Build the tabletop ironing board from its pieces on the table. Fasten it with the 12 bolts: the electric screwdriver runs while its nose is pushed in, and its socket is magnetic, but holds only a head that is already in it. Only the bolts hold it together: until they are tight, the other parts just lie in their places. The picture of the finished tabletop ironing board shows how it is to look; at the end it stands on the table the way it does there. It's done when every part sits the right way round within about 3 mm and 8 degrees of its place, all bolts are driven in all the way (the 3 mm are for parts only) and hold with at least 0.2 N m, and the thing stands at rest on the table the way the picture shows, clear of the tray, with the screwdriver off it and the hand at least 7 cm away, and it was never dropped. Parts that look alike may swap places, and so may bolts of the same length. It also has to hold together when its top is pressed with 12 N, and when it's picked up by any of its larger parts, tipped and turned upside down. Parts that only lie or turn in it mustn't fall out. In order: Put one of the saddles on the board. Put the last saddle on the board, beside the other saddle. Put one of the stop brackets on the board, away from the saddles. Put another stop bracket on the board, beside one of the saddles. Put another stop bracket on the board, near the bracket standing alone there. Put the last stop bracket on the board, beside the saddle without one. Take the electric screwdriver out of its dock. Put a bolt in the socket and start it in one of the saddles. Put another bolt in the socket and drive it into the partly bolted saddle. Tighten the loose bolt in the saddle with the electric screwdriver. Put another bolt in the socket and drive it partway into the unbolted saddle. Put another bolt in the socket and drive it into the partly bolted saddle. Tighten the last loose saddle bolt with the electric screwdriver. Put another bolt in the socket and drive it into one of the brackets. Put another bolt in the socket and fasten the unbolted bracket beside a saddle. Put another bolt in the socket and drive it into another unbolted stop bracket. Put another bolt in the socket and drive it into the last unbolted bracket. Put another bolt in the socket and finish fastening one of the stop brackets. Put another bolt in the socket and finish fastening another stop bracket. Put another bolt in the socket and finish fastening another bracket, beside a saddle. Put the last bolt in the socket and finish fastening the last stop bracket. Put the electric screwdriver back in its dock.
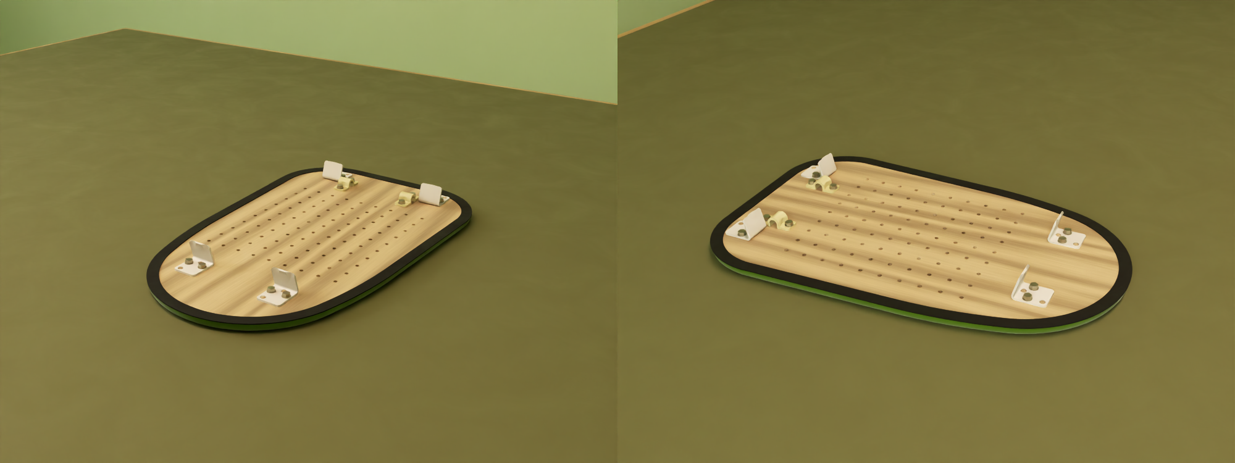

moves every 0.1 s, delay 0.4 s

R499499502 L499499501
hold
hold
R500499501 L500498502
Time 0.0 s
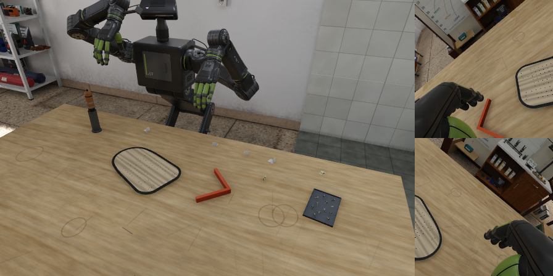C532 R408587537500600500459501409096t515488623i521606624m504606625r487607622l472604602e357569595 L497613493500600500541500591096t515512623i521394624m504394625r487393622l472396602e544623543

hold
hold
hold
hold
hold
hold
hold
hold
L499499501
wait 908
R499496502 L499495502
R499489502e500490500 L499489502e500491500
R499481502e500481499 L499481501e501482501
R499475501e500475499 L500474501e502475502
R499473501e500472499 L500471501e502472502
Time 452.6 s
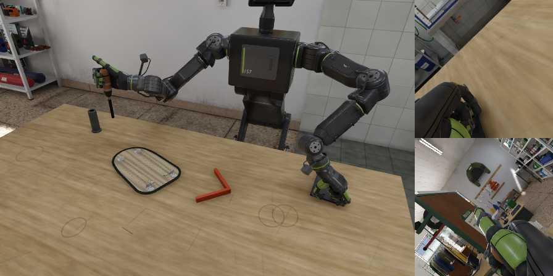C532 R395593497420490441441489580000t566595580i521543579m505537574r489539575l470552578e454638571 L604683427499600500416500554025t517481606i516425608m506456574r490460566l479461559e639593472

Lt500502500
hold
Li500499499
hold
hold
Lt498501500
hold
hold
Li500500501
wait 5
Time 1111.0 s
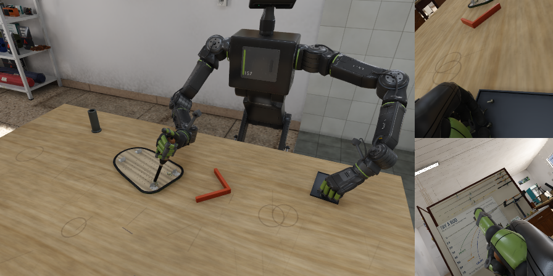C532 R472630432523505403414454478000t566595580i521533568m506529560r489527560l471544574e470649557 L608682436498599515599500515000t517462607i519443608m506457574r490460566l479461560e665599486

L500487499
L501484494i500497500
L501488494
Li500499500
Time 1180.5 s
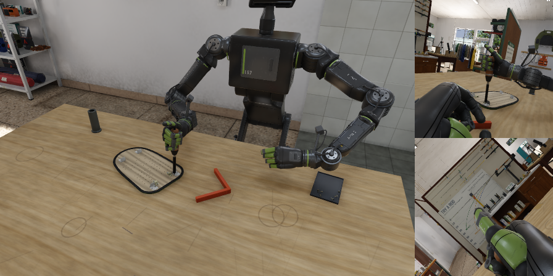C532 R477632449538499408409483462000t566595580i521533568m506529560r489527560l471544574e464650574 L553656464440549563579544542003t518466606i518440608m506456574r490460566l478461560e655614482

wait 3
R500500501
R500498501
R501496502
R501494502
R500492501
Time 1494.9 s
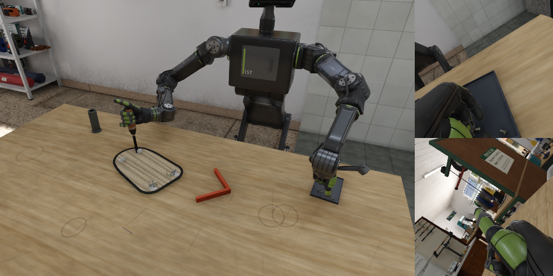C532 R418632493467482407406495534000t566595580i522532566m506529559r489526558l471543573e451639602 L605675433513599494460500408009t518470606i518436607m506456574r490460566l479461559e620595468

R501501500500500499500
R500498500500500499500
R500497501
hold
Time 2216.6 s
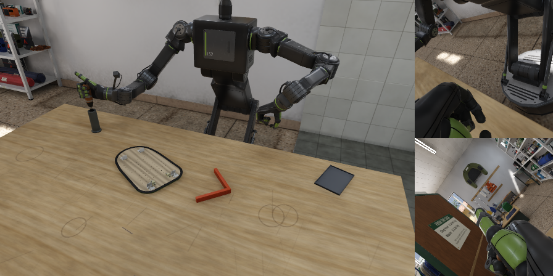C532 R354625546420491441442487581000t565595580i522532566m506529560r489526558l471544573e423644626 L563649501500600500559500419003t517466607i518440608m506457574r490460566l478461559e623597534

R501503501
R501504501
R500504501
R500503501
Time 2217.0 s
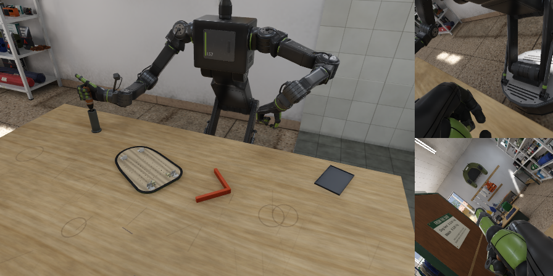C532 R354628546420491441442487580000t565595580i522532566m506529560r489526558l471544573e422644626 L563649501500600500559500419003t517466607i518440608m506457574r490460566l478461559e623597533

R500503501
R500504502
R500504502
R500504501
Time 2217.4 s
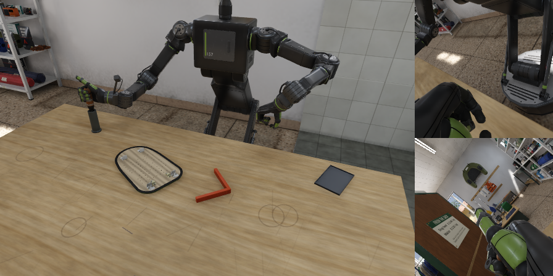C532 R354630546420491441442487580000t565595580i522532566m506529560r489526558l471544573e423645626 L563649501500600500559500419003t517466607i518440608m506457574r490460566l478461559e623597534

R500504501
R500504501
hold
R500499502
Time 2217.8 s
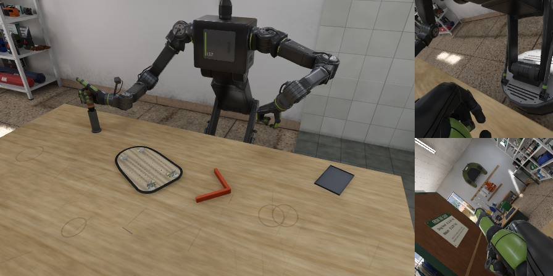C532 R354632546420491441442487580000t565595580i522532566m506529560r489526558l471544573e424645626 L563649501500600500559500419003t517466607i518440608m506457574r490460566l478461559e623597534

hold
hold
hold
hold
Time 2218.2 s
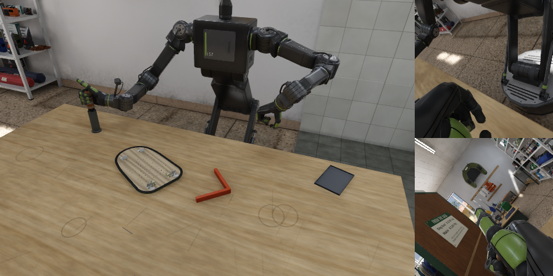C532 R354633546420491441442487581000t565595580i522532566m506529560r490526558l471544573e424645626 L563649501500600500559500419003t517466607i518440608m506457574r490460566l478461559e623597534

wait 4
R500499502500499500500i500501500m500502500r499503500l500501500
Ri500511518m499510522r499510521l499507508
Ri500533535m499531543r499530540l498515514
Ri501544533m499552545r498546539l498518514
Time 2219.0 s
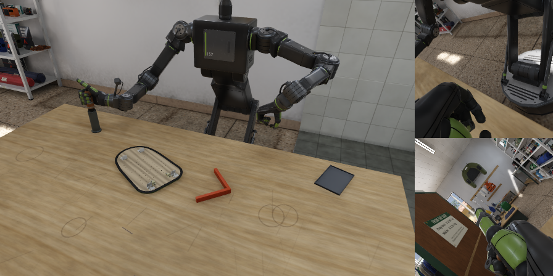C532 R354633546420491441442487581000t565595580i522532566m506529560r489526558l471544573e424645626 L563649501500600500559500419003t517466607i518440608m506457574r490460566l478461559e623597534

Ri501532517m500547527r498542523l498517509
Ri501516506m500527509r498524509
Ri501508502m500509502r499510503l499506501
hold
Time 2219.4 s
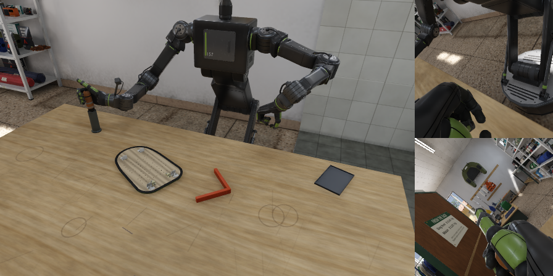C532 R354633547420491441442488580000t565596580i522561599m505556602r488553597l470557587e424645626 L563649501500600500559500419003t517466607i518440608m506457574r490460566l478461559e623597534

hold
hold
hold
hold
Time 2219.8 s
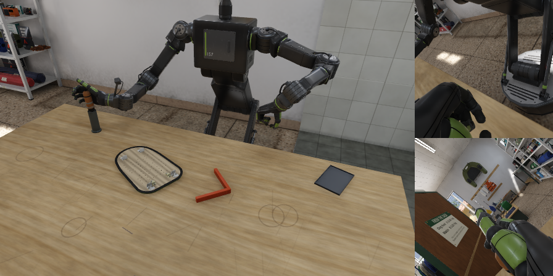C532 R354633546420491440442487580000t564596580i523579605m505584611r487578605l468569591e424645627 L563649501500600500559500419003t517466607i518440608m506457574r490460566l478461559e623597533

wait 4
R501499503
R506500510
R513500518
R523502526
R531503530
R535504528e508507528
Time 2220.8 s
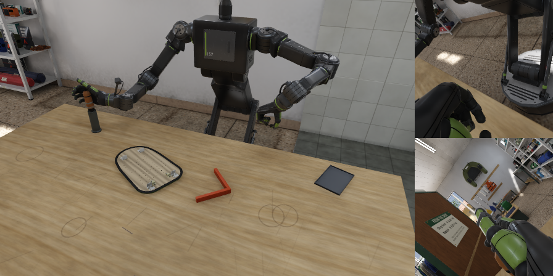C532 R355633548420491440442487580000t564596580i523580605m505584611r486578605l468569591e424646628 L563649501500600500559500419003t517466607i518440608m506457574r490460566l478461559e623597533

R534504524
R527503518
R519503512
R509501506
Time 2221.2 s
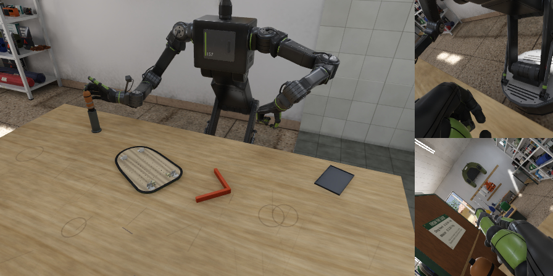C532 R367634559420492440441487580000t564596580i523580605m505584611r486578605l468569591e427649640 L563649501500600500559500419003t517466607i518440608m506457574r490460566l478461559e623597533

hold
hold
R500499501
hold
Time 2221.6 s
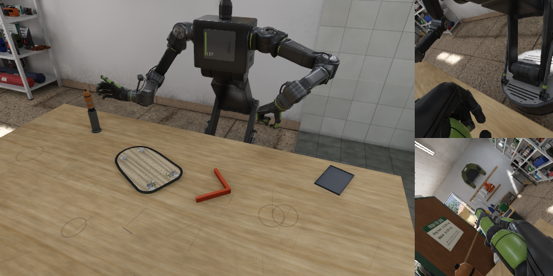C532 R376636564420492440441487580000t564596580i523580605m505584611r486578605l468569591e430651646 L563649501500600500559500419003t517466607i518440608m506457574r490460566l478461559e623597533

hold
hold
hold
hold
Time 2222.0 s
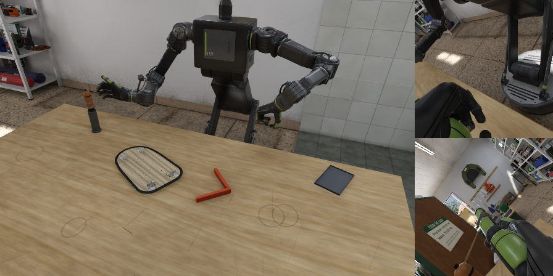C532 R376636564420491440442487580000t564596580i523580605m505584611r486578605l468569591e430651646 L563649501500600500559500419003t517466607i518440608m506457574r490460566l478461559e623597533

hold
hold
hold
hold
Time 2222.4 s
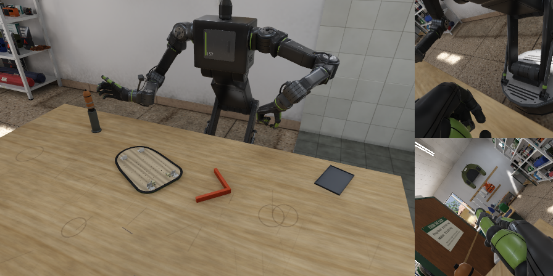C532 R376636564420491440442487580000t564596580i523580605m505584611r486578605l468569591e430651646 L563649501500600500559500419003t517466607i518440608m506457574r490460566l478461559e623597533

done
